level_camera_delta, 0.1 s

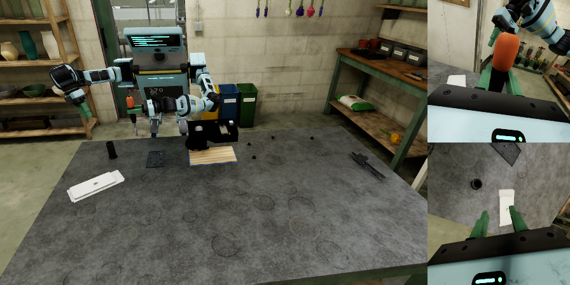R -617 543 1094, 37 91 -16, 73 -39 -56, 45. L -433 550 1167, -96 0 -29, -29 0 96, 29. Base. Camera 1593, 0 54 84, 100 0 0

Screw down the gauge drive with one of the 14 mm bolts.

R500500500 L500500500500500500471 B499533500
